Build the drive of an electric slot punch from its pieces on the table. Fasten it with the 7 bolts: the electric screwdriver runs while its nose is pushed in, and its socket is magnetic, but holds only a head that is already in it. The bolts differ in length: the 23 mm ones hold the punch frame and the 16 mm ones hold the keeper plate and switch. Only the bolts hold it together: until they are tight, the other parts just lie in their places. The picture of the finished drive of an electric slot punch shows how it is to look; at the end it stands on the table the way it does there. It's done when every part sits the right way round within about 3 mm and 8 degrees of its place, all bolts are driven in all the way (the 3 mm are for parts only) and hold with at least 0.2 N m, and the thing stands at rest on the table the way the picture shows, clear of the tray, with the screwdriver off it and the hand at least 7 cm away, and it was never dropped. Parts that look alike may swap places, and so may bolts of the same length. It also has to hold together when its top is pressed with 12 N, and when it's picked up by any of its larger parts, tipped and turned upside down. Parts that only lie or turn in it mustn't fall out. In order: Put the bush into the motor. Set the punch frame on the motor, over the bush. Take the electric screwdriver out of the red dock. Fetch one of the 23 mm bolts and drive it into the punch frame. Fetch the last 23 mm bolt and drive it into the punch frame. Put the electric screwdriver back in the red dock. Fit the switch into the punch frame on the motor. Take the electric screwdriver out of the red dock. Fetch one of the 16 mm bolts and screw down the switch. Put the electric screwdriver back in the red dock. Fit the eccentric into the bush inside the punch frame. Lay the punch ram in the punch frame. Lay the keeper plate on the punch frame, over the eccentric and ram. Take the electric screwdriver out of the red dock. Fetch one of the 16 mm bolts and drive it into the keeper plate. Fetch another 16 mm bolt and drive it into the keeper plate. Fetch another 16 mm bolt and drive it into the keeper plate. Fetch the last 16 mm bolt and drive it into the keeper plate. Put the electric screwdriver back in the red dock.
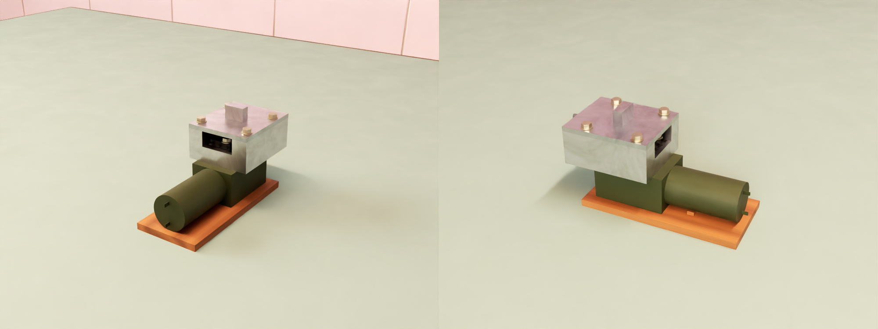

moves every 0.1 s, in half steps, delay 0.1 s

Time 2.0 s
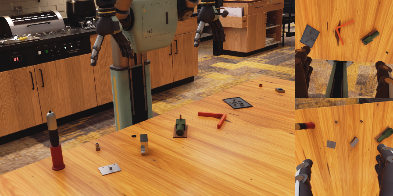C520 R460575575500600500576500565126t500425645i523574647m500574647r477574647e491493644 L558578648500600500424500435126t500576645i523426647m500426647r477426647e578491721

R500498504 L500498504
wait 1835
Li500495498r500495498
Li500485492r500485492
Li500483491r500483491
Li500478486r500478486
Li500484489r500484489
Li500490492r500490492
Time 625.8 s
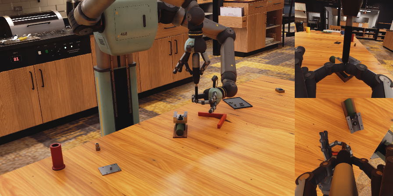C520 R543609638499600499407499537025t500478644i523587641m500520646r477578645e471510640 L543644638424499435435499576000t500510629i523417643m500495630r477418643e597592749

R495498504500494500500
R495498503500492500500
R495498503500492500500
R496496500500498500500
R496498500500508500500
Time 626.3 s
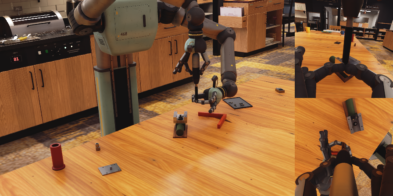C520 R543609639498600499405499532025t500478644i523587641m500520646r477578645e471510640 L543644638424499435435499576000t500510629i523417643m500495630r477418643e597592749

R498498501500516500500
R498498501500518500500
hold
R496498500500496500500
R496498500500488500500
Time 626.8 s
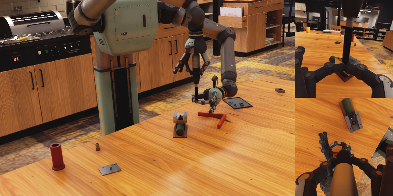C520 R543609638498600499409499542025t500478644i523587641m500520646r477578645e471511640 L543644638424499435435499576000t500510629i523417643m500495630r477418643e597592749

hold
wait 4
Lm500505497
R496496502
R496494502
hold
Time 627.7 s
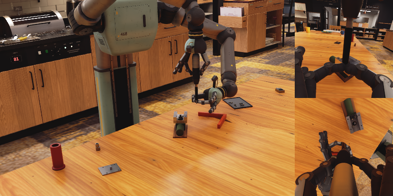C520 R543609638498600499407499537025t500478644i523587641m500520646r477578645e471510640 L543644638424499435435499576000t500510629i523417643m500495630r477418643e597592749

R498494501
hold
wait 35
Lm500503498
Lt500499500m500501500
Lt500501500m500499500
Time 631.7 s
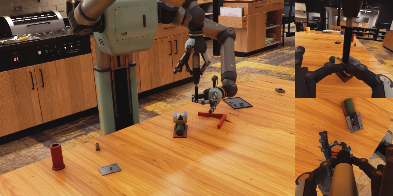C520 R543609638498600499407498537025t500478644i523587641m500520646r477578645e471510640 L543644638424499435435499576000t500510629i523417643m500495630r477418643e597592749

hold
Lt500502500m500499500
Lt500502500i500497499m500497500r500497499
Lt500505500i500489493m500493500r500489493
Lt500508500i500488492m500491500r500487491
Lt500506500i500487490r500488491
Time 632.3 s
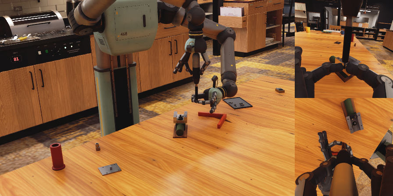C520 R543609638498600499407498537025t500478644i523587641m500520646r477578645e471510640 L543644638424499435435499576006t500513629i523411640m500490630r477412640e597592749

Lt500503500i500490492r500490493
Li500493494m500498500r500492494
Li500496497
hold
Li500499499r500498498
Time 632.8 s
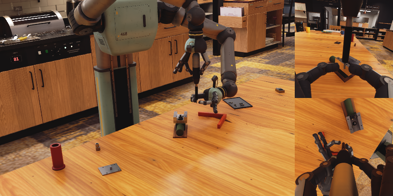C520 R543609638498600499407498537025t500478644i523587641m500520646r477578645e471510640 L543644638424499435435499576016t500518629i523398629m500484631r477400631e597592749

Lr500497497
L503500505
R496496500 L507502510
R491496495 L515502517r500496497
R482498486 L519502520
R466502472 L516502515r500498498
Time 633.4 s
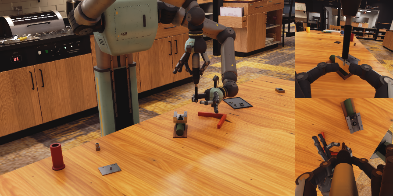C520 R543609638498600499407498537025t500478644i523587641m500520646r477578645e471510640 L545644640424499435435499576016t500518629i523398629m500484631r477399631e597592751

R451504459 L506500508
R442506448501500497500 L496500502503500496500
R440508445 L486502494508500489500
R445512451 L474504484516500479500
R458514465 L463506478525502470500
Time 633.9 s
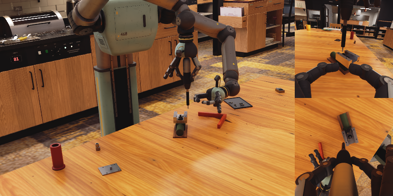C520 R530611626499600499407499537025t500478644i523587641m500520646r477578645e460509631 L547645641424504435434499576016t500518629i523398629m500484631r477397629e598590752

R473518480 L456510474531502463500
R485520492 L455514475531500463500e510458453
R492514497 L461518483524500471500
R496506500 L468520489516502479500
L476524496
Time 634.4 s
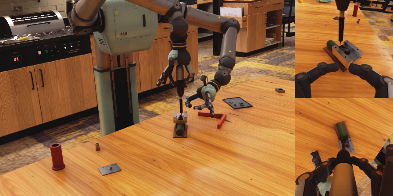C520 R524617620499600500407499537025t500478644i523587641m500520646r477578645e455512626 L536650635431541441435500576016t500518629i523398629m500484631r477397629e601579743

R499498503 L485520501503500496500
L493514503
L494506501
hold
R496496500
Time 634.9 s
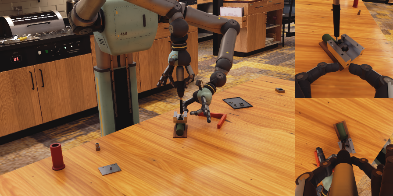C520 R524617621499600499407499537025t500478644i523587641m500520646r477578645e456512626 L533655634433547443435500576016t500518629i523398629m500484631r477397629e600581740

hold
hold
hold
hold
hold
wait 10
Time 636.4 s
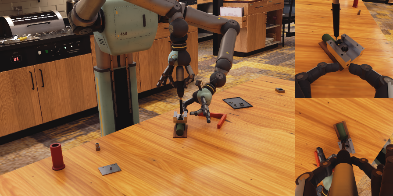C520 R524617620499600499407499537025t500478644i523587641m500520646r477578645e456512626 L533655634433547443435500576016t500518629i523398629m500484631r477397629e600581739

hold
hold
hold
hold
hold
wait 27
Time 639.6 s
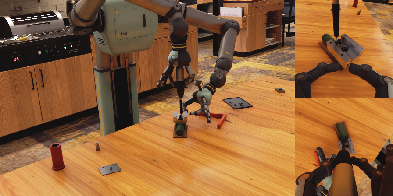C520 R524617620499600499407499537025t500478644i523587641m500520646r477578645e456512626 L533655634433547443435500576016t500518629i523398629m500484631r477397629e600581739

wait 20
Rm500459477
hold
hold
hold
hold
hold
hold
hold
hold
hold
hold
hold
hold
hold
hold
hold
hold
R497496499
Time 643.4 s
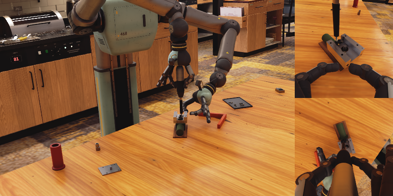C520 R524617620499600499407499537025t500478644i523587641m500520646r477578645e456512626 L533655634433547443435500576016t500518629i523398629m500484631r477397629e600581739

R496496497
R496496497
hold
R498498501
R498502501
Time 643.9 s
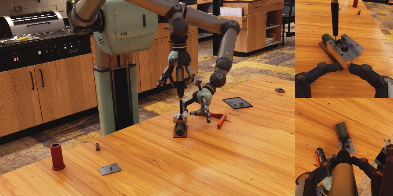C520 R524617620499600499407499537025t500478644i523587641m500520646r477578645e455512626 L533655634433547443435500576016t500518629i523398629m500484631r477397629e600581739

R496504502
R496506502
hold
hold
R496496502
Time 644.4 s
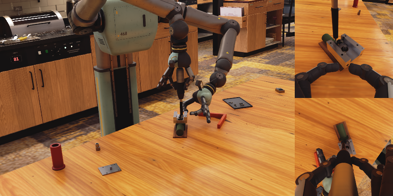C520 R524619620499600499407499537025t500478644i523587641m500520646r477578645e456513626 L533655634433547443435500576016t500518629i523398629m500484631r477397629e600581739

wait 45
R496498502
hold
R496500502
R495498503
R495498503
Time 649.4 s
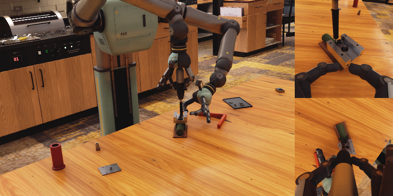C520 R524619620499600499407499537025t500478644i523587641m500520646r477578645e456513626 L533655634433547443435500576016t500518629i523398629m500484631r477397629e600581739

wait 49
R496496502
hold
R498498501
R498502501
R496504502
R496504502
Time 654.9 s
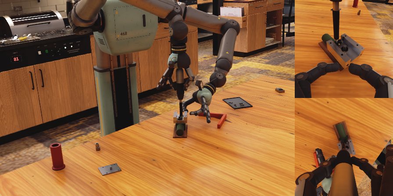C520 R524620620499600499407499537025t500478644i523587641m500520646r477578645e456514625 L533655634433547443435500576016t500518629i523398629m500484631r477397629e600581739

hold
hold
hold
hold
hold
hold
hold
hold
hold
hold
hold
hold
hold
hold
hold
hold
hold
hold
hold
hold
hold
hold
hold
hold
hold
hold
hold
hold
hold
hold
hold
hold
hold
Rm500459476
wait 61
R496500502
R496506502
R496512502
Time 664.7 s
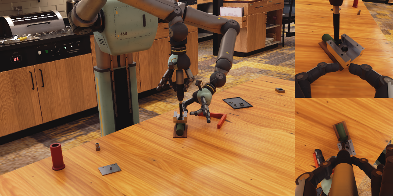C520 R524621620499600499407499537025t500478644i523587641m500520646r477578645e456514625 L533655634433547443435500576016t500518629i523398629m500484631r477397629e600581739

R496514502501500502500
R496512502
R495514503
R493516503
R493516503m500459477
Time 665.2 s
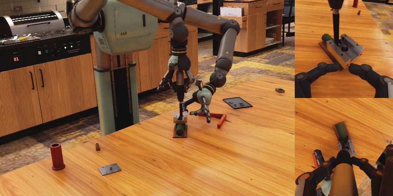C520 R524622620499600499407499537024t500478644i523587641m500520646r477578645e457515625 L533655634433547443435500576016t500518629i523398629m500484631r477397629e600581739

R493518503503500501500
hold
R495520503m500458476
hold
R493518503
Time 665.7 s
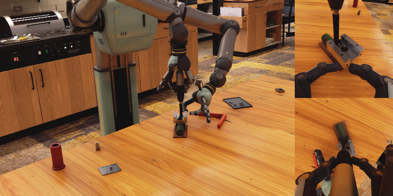C520 R524622620499600499407499538024t500478644i523587641m500520646r477578645e457515625 L533655634433547443435500576016t500518629i523398629m500484631r477397629e600581739

hold
R493520503
hold
hold
hold
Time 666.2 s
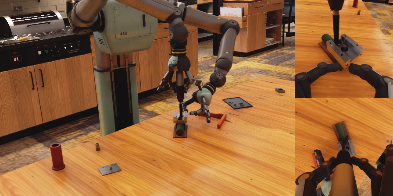C520 R524623620499600499407499538024t500478644i523587641m500520646r477578645e457515625 L533655634433547443435500576016t500518629i523398629m500484631r477397629e600581739

hold
hold
R493520503
hold
hold
